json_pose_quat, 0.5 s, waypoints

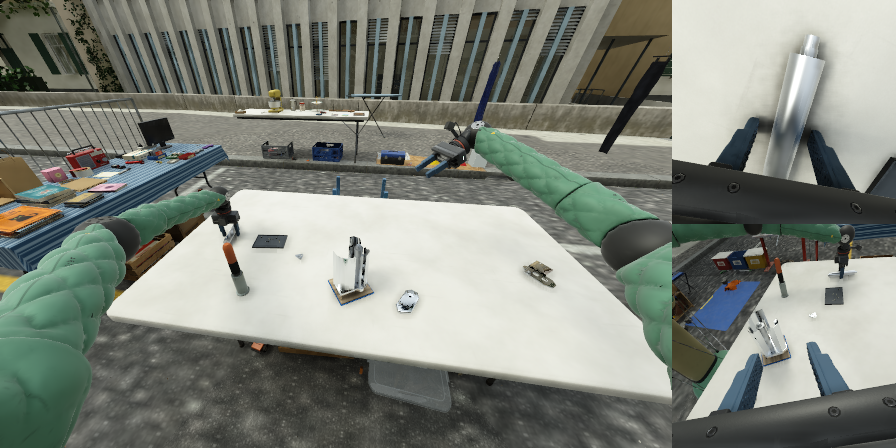R 932 -183 396, -37 78 -50, 91 42 0, 51. L 963 654 14, 0 1 -100, 19 -98 -1, 56. Base. Camera 155 15 680, 82 12 -56, 14 -99 0
{"right": {"position": [0.932, -0.183, 0.396], "rotation": [0.421, -0.466, -0.731, -0.268], "gripper": 0.051}, "left": {"position": [0.963, 0.654, 0.014], "rotation": [0.003, -0.995, -0.095, 0.000], "gripper": 0.056}, "base": [0.000, 0.000, 0.000]}

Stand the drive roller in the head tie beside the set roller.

{"right": {"rotation": [0.421, -0.466, -0.730, -0.269]}, "left": {"rotation": [0.005, -0.995, -0.095, 0.000], "gripper": 0.017}}
